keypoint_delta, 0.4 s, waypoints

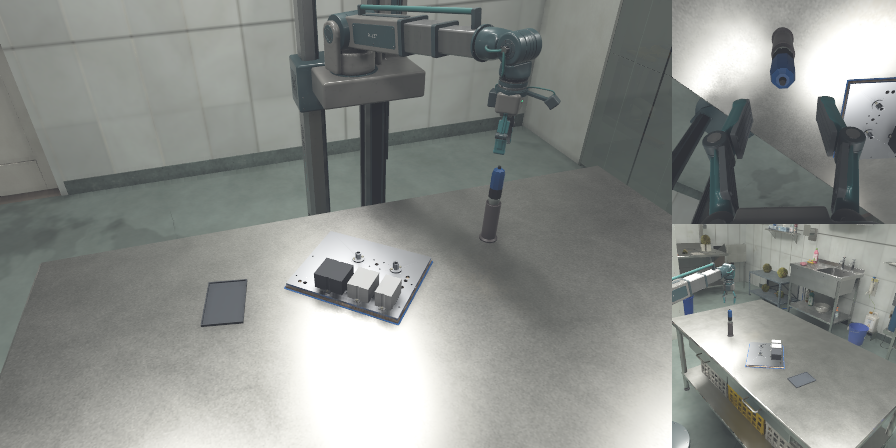R 381 550 1120, -1 100 -1, -46 -1 -89, 56. Base. Camera 831, -2 57 82, 100 4 0

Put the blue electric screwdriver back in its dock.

done
